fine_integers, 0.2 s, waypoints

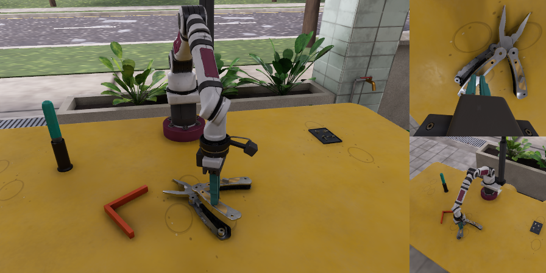R 492 24 67, 0 1 -100, -91 42 1, 7. Camera 1041 -95 548, -87 15 -48, 17 99 0
49245,2409,6680,-16923,26419,219,729

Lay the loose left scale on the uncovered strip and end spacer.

50034,864,6301,-15480,27254,28,29
